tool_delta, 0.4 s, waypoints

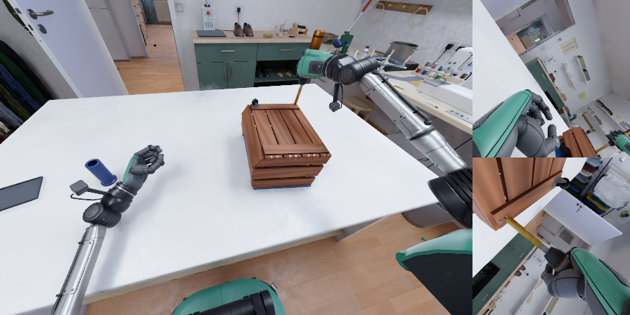R 268 187 637, 28 12 95, -95 14 26, 0, tips 34 64 102, 20 39 66, 6 38 66, -9 34 62, -22 32 59. L -211 363 346, 86 -20 47, 48 0 -88, 1, tips 17 -35 107, 18 -59 108, 7 -43 74, -10 -40 66, -21 -39 59. Base. Head -14 37. Camera 1243, 3 74 68, 100 -4 0

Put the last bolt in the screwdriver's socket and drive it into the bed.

R504501502499500500500t500500500i501507491m500510493r498510492l501507489 L500500500500501498501t500500500i500500500m500500500r500500500l500500500 B500500500
